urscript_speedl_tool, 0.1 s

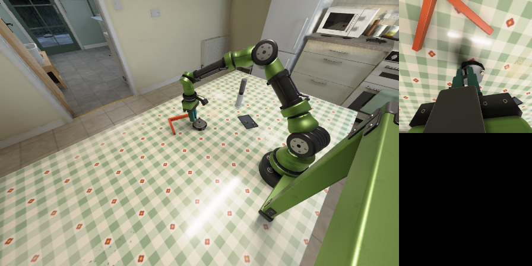R -35 486 574, 8 100 -2, 41 -1 91, 14. Camera 547, 0 73 69, 100 0 0

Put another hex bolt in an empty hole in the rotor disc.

speedl(in_tool([-0.003, -0.009, 0.011, 0.00, 0.00, 0.00]), a=5)
rq_move(255)
